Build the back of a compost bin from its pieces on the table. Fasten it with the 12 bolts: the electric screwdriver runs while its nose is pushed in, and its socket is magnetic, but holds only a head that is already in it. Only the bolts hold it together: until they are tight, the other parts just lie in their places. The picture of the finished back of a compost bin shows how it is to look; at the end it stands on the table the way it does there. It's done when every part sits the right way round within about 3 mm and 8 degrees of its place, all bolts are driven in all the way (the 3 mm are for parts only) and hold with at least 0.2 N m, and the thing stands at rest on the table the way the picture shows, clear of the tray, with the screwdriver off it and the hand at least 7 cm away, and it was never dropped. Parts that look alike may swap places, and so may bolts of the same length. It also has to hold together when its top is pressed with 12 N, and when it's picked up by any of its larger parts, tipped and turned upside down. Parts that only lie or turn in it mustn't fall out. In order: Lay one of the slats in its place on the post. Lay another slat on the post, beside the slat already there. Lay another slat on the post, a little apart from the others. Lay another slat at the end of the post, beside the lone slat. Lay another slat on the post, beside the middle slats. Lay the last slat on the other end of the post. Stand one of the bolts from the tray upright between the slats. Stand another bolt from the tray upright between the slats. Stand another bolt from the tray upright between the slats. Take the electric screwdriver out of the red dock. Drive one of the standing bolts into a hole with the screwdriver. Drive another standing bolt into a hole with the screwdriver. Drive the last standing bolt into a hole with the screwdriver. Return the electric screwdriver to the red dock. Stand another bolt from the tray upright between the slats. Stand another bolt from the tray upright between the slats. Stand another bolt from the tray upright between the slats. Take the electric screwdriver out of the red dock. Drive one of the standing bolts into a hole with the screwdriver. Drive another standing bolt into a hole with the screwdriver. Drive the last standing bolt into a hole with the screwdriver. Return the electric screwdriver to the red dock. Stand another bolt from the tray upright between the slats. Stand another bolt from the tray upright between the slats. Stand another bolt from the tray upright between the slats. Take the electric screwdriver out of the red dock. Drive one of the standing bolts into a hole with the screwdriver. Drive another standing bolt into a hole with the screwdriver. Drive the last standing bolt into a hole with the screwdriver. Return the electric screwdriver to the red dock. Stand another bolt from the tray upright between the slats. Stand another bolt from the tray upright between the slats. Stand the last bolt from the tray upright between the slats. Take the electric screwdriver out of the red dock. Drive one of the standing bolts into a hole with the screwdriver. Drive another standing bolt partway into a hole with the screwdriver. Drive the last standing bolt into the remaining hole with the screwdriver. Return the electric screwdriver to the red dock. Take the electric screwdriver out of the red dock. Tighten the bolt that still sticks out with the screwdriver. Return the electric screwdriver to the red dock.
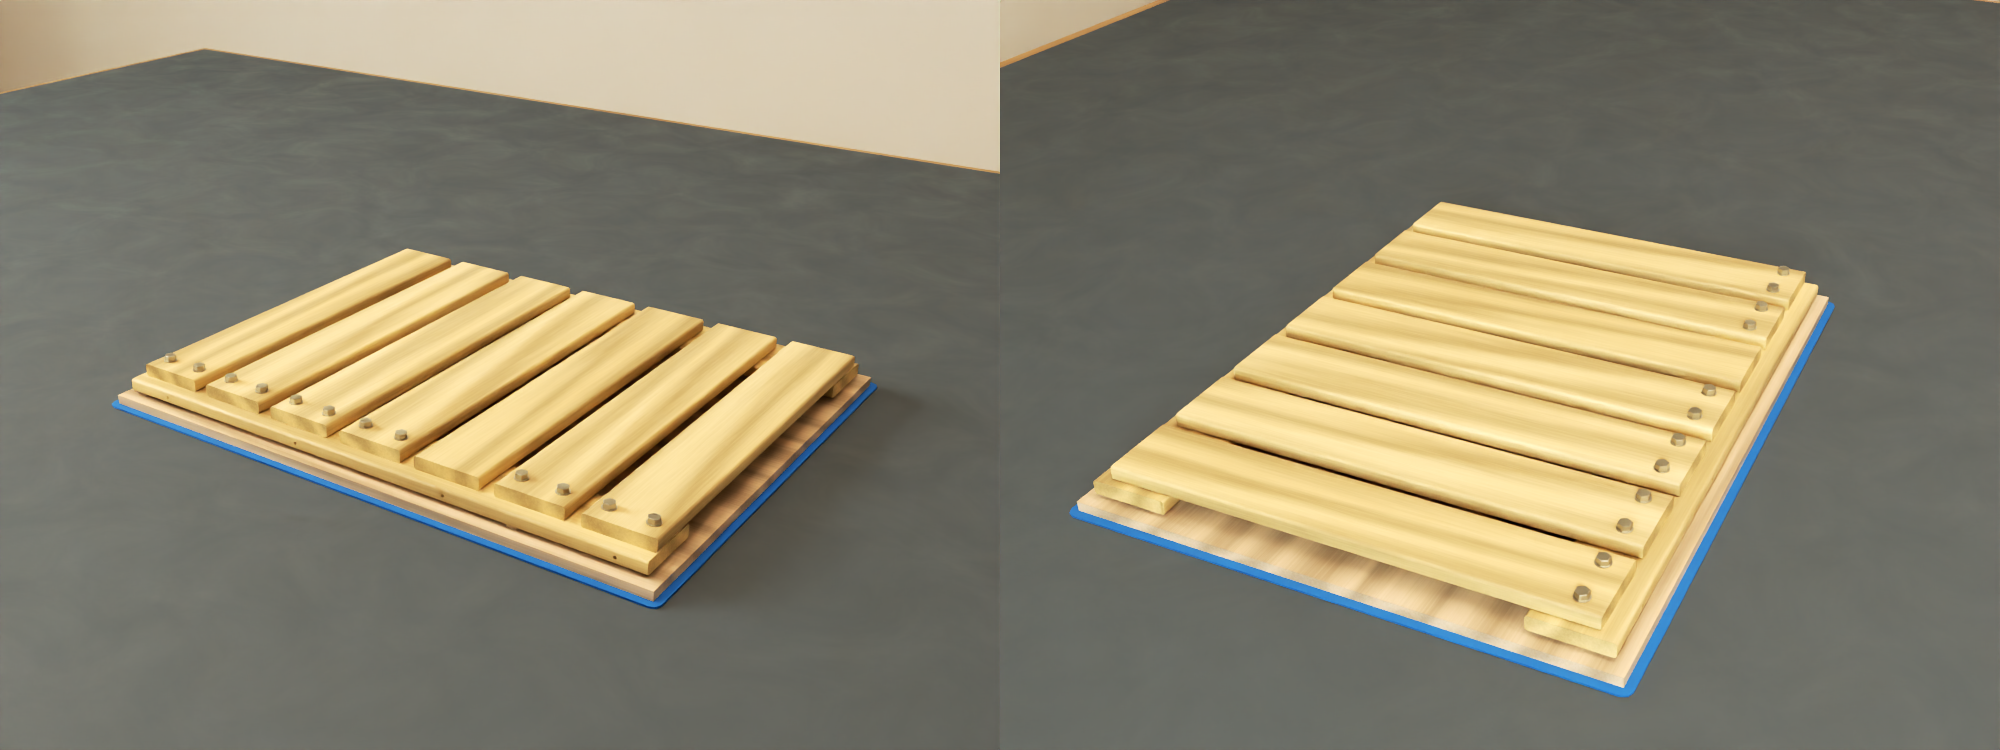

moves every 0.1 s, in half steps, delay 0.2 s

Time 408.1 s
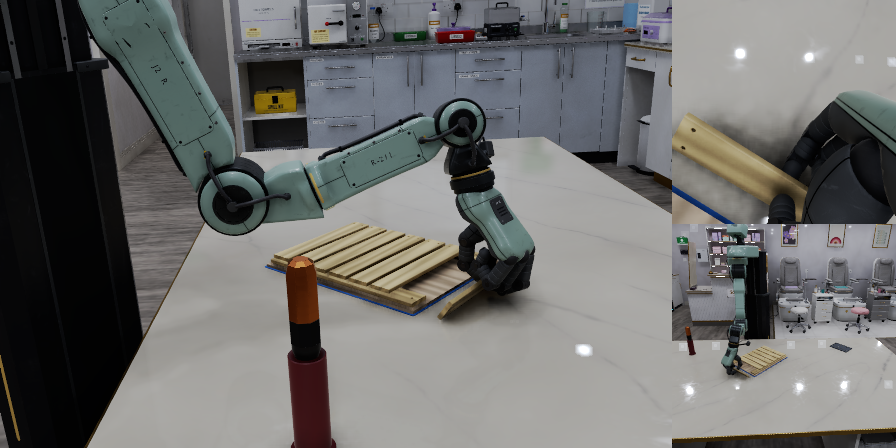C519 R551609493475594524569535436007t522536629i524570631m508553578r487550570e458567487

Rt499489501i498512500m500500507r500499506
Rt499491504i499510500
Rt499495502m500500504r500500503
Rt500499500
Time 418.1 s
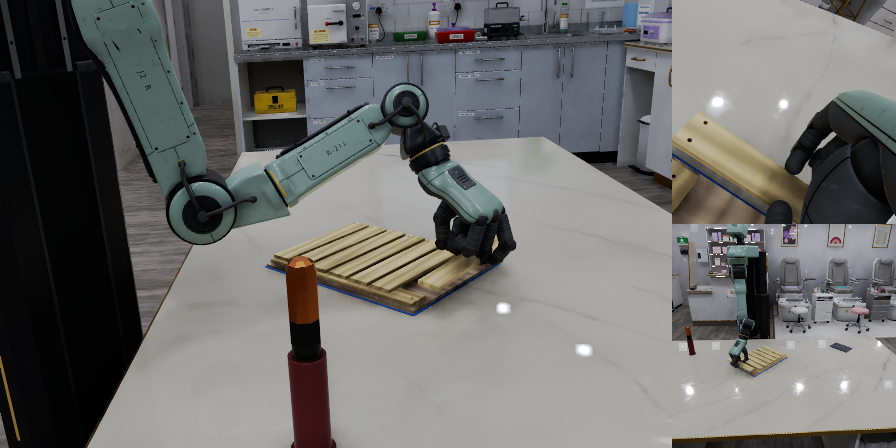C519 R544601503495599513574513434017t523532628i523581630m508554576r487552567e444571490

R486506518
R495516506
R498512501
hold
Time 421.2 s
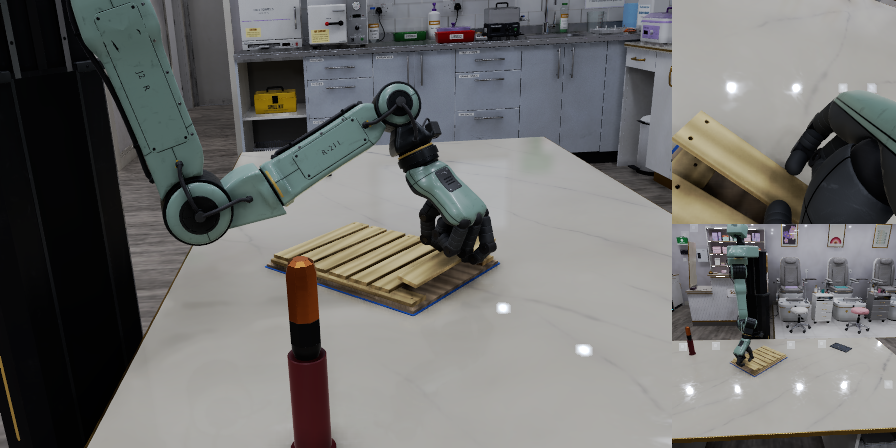C519 R541603508492598518573518434017t523532629i523581630m508554576r487552567e443571491

R490512493492504503500
R494512495
R498510497498502501500
R499506498
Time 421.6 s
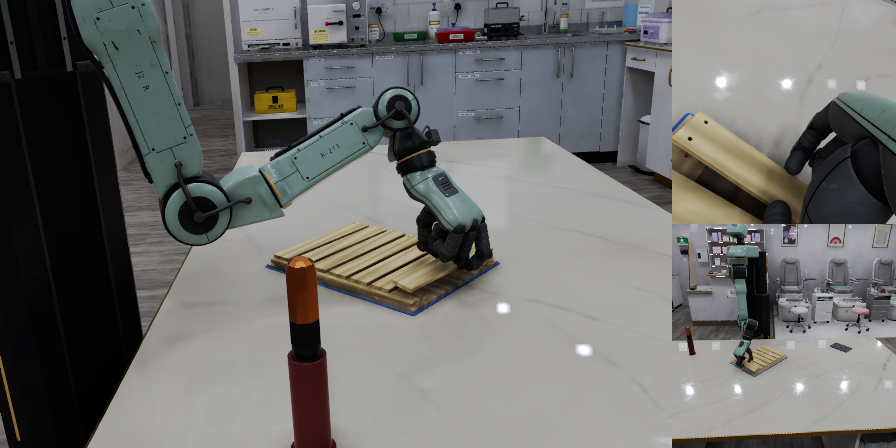C519 R539606506490599514570517431017t523532629i523581630m508554576r487552567e442571491

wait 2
R500500500
hold
R500502500
hold
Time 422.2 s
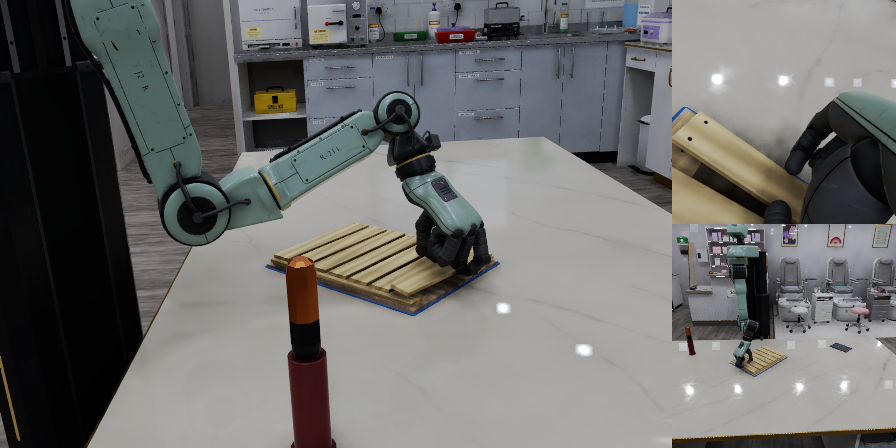C519 R538607506490599513570517430017t523532629i523581630m508554576r487552567e442571491

hold
hold
Rt500506498
hold
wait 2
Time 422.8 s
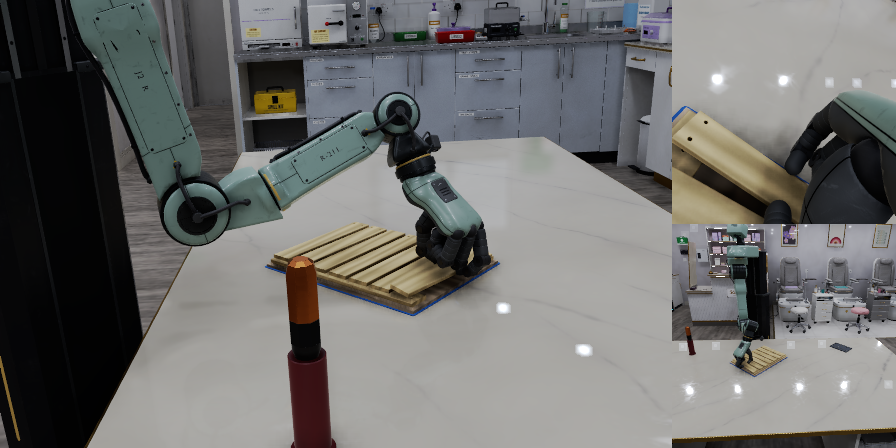C519 R538607506490599513570517430017t523532629i523581630m508554576r487552567e441571491

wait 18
R500498500500498500500
hold
R500498500502498499500
R500500500502496499500
R500500500500498500500
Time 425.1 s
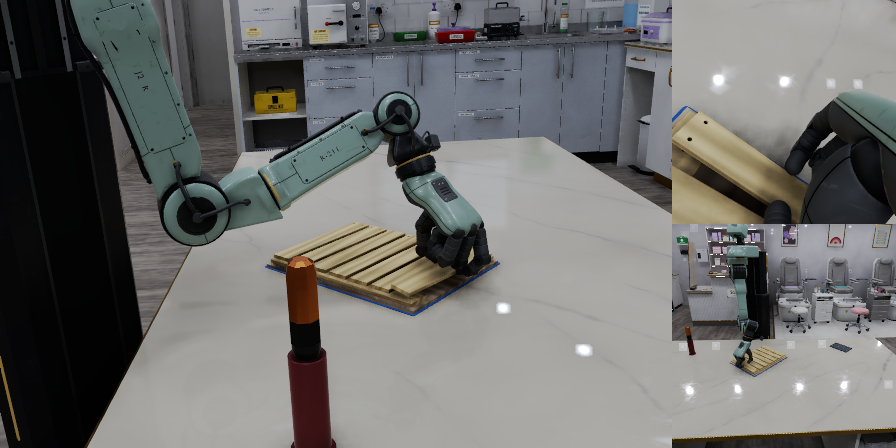C519 R538607506490599513570517431017t523532629i523581630m508554576r487552567e441571490

R502498499
hold
R500500500t499506498
hold
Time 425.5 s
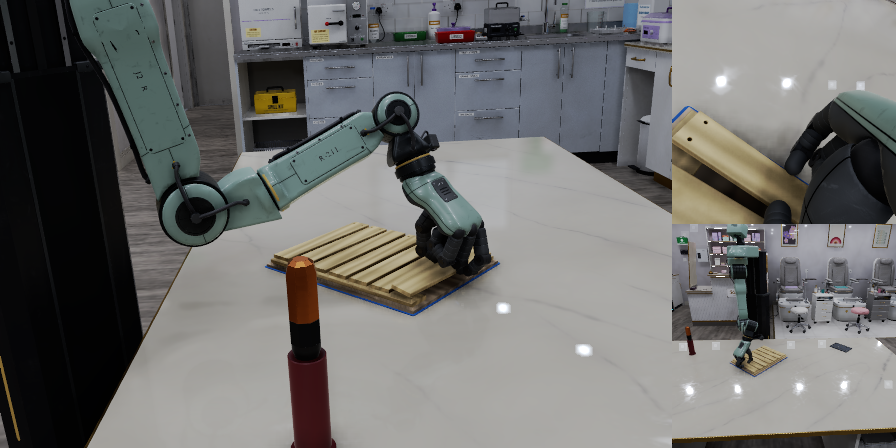C519 R539607506490599514571517432017t523532629i523581630m508554576r487552567e441571490

hold
hold
hold
R499498498
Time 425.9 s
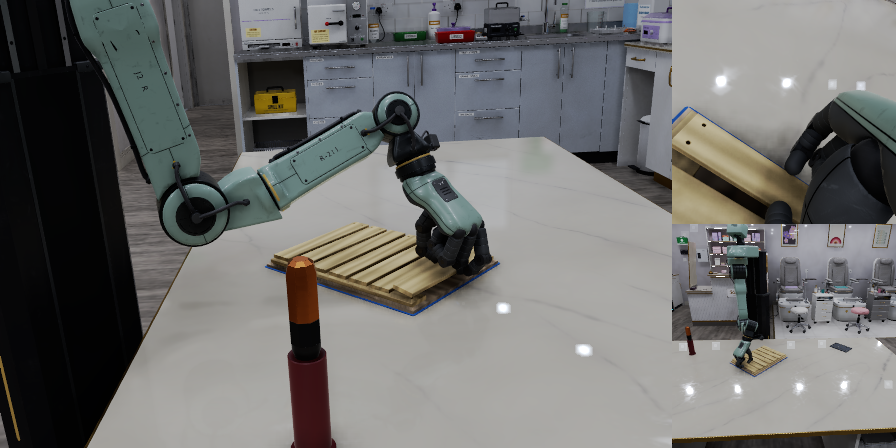C519 R539607506490599514571517432017t522532629i523581630m508554576r487552567e441571490

hold
hold
hold
Rt501506498
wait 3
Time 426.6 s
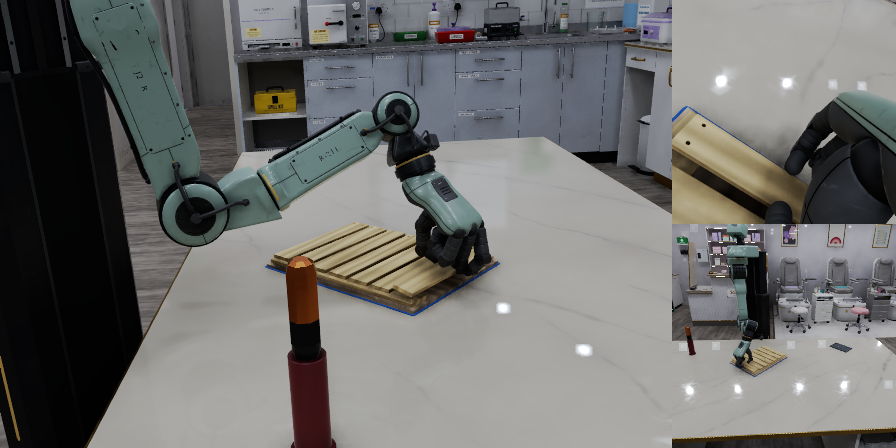C519 R538607506490599514571517432017t523532629i523581630m508554576r487552567e441571490

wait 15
R501500502500502500500
R500500503502504499500
hold
R500500500499502498500
